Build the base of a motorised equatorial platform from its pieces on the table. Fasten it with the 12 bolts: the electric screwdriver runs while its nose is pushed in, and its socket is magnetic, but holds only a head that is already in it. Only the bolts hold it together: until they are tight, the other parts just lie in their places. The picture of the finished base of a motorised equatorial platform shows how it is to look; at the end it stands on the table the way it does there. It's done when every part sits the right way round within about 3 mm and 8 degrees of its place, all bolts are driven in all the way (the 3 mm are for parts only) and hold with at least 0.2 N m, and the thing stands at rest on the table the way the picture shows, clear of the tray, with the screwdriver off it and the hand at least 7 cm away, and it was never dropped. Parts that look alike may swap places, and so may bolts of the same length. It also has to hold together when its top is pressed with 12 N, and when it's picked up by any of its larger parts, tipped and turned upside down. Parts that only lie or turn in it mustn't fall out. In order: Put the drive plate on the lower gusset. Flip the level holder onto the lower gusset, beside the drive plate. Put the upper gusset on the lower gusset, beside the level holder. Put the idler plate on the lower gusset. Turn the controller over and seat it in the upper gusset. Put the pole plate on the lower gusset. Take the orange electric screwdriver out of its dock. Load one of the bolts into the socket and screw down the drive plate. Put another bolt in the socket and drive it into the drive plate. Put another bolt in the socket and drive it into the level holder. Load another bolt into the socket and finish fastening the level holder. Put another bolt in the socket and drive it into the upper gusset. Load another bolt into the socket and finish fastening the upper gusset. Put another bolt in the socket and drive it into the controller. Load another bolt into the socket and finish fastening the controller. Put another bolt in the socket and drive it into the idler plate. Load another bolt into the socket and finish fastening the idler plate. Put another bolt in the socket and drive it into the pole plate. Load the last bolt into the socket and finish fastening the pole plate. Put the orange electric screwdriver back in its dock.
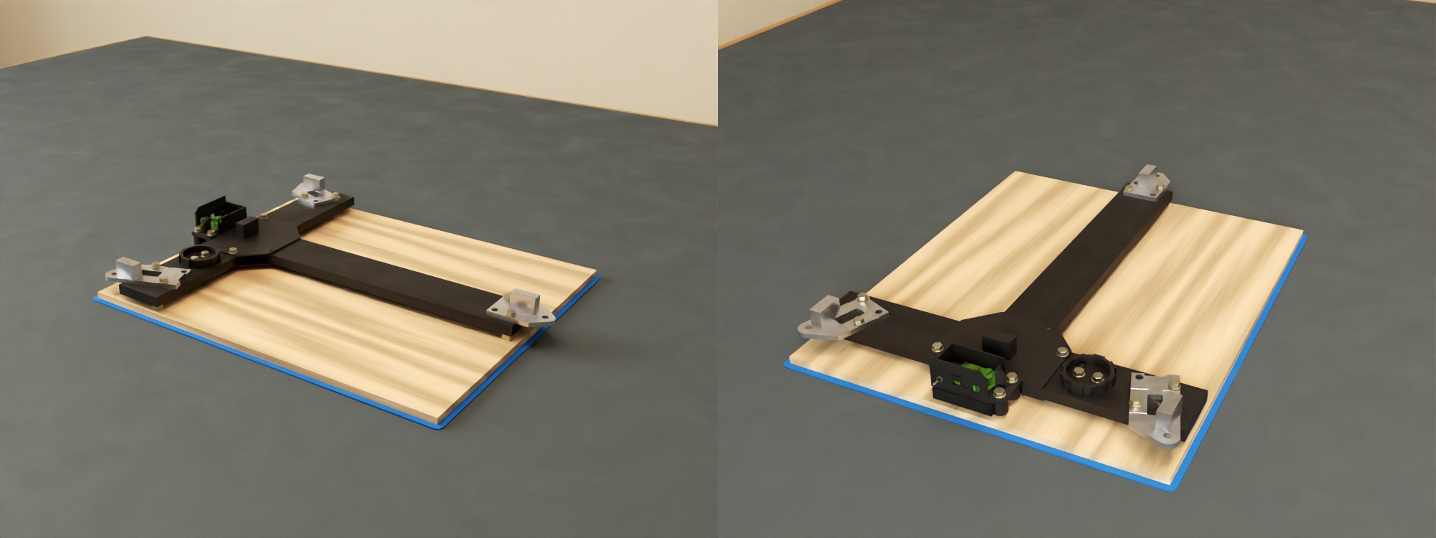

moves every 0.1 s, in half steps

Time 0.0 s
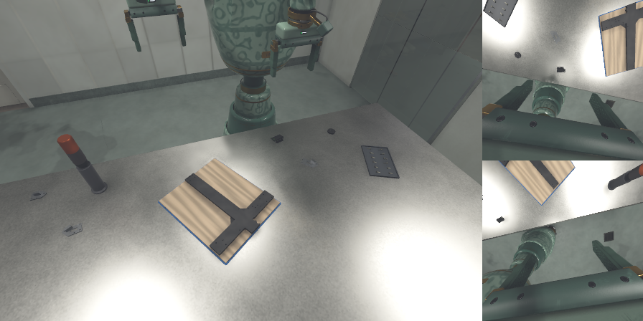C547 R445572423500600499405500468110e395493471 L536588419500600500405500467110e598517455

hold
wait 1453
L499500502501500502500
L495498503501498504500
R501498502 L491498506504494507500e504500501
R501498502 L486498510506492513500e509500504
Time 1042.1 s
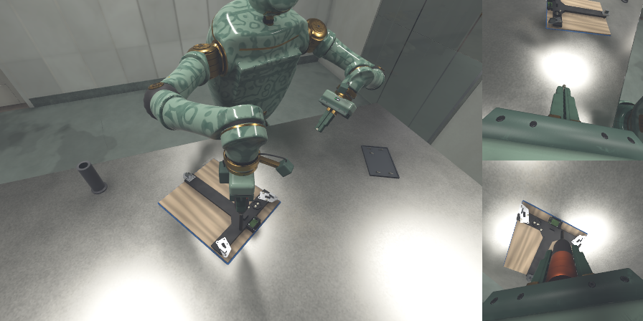C547 R500622331499600500502500400036e451587380 L566640417447573457438500578002e637629491

hold
hold
R501506502
hold
R500506500
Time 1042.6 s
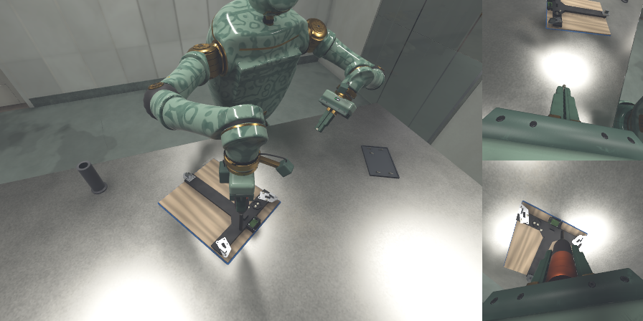C547 R500622332499600499501499400036e451587380 L566640417447573457438500578002e637629491

hold
hold
R500508500
hold
hold
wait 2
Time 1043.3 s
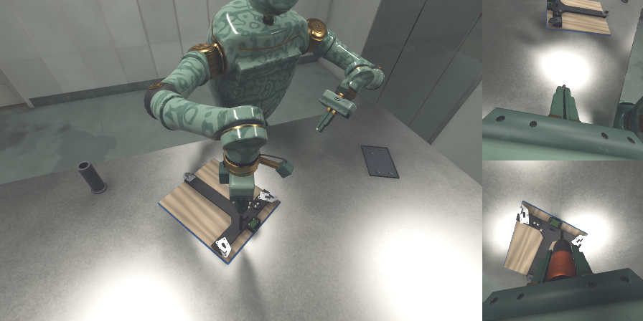C547 R500623331499600500501500400036e451587380 L566640417446573457438500578002e637629491

R498508501
hold
hold
hold
hold
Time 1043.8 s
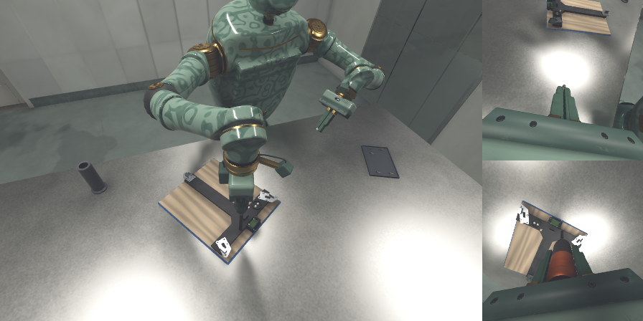C547 R500623331499600500501500400036e451588380 L566640417446573457438500578002e638629491

hold
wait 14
R500502500
R500488500
R501472502
R503448503
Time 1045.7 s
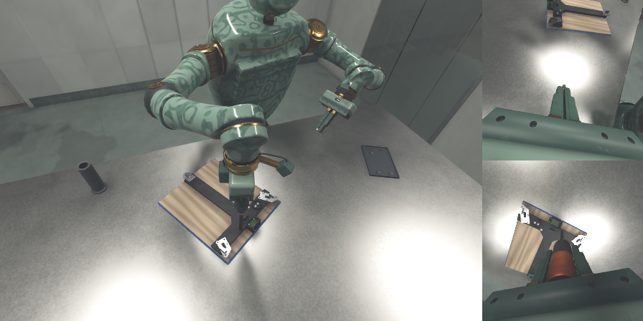C547 R500621331499600500501500400036e452586380 L566640416446573457438500578002e638629491

R508434514501502498500
R519444532505506497500
R532456551511508493500
R547468568513510488500
R554478579515514486500
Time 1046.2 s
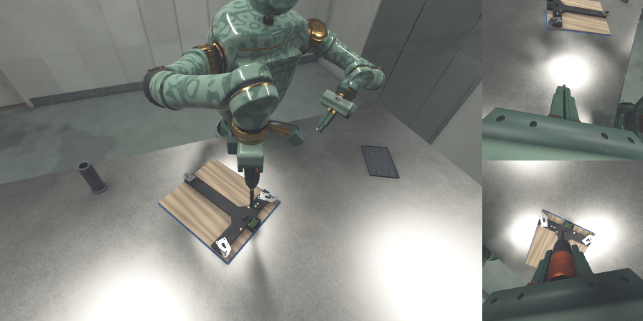C547 R508607342505600506495506400036e453577381 L566640416446573457438500578002e638629491

R558482584517514487500
R555484582517512487500
R557484582517512487500
R557486580519514485500
R557488582517514485500
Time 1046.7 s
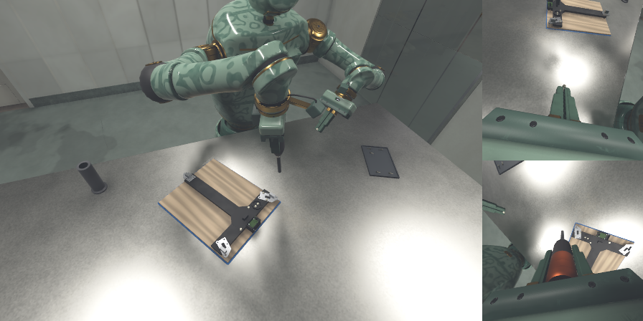C547 R524603364519596520484523404036e452575382 L566640416446573457438500578002e638629491

R556492584517514485500
R556498586517514485500
R556502584519514485500
R557504580519512485500
R556506578517512487500
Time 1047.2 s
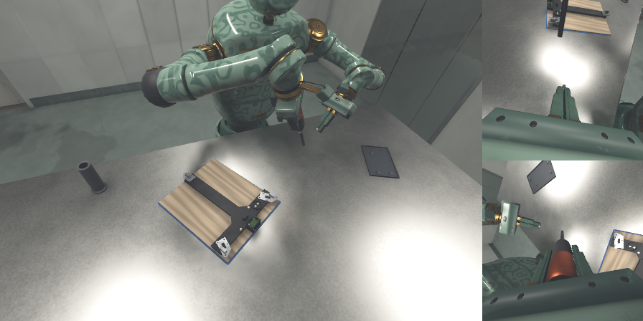C547 R540604386534589531476540411036e453578381 L566640416446573457438500578002e638629491

R553506575515512488500
R545506567513512488500
R532502549512508491500
R521500532509504494500
hold
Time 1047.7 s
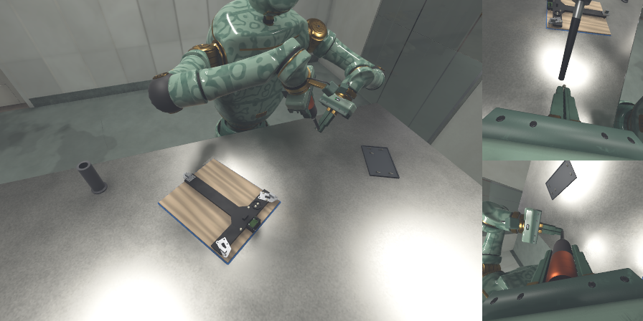C547 R551605401544582537473551419036e456581380 L566640416446573457438500578002e638629491

hold
R499496502499500498500
hold
hold
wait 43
R497500503
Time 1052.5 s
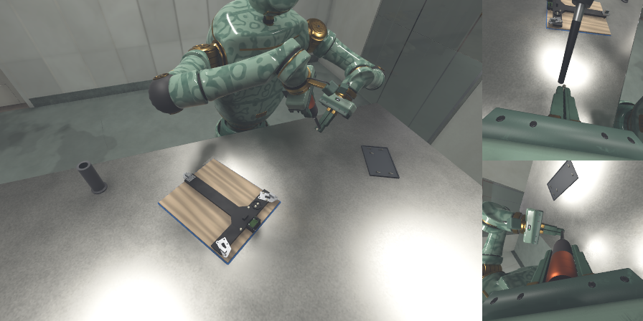C547 R551605401545581537473552419036e456581380 L566640416446573457438500578002e638629491

R493502506
R491504506
R492506508
R496506507
R500504506
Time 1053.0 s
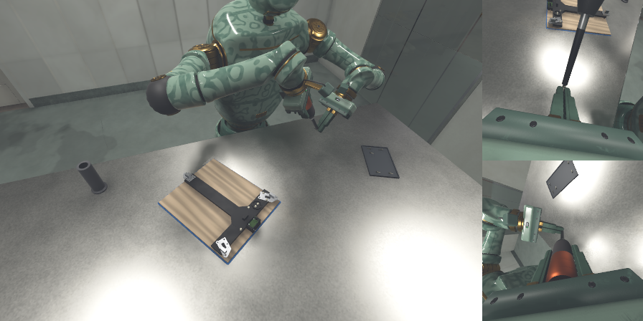C547 R549607403545581537473552419036e454582380 L566640416446573457438500578002e638629491

R501502504
R499502504
R499500504
R502498506
R505498503
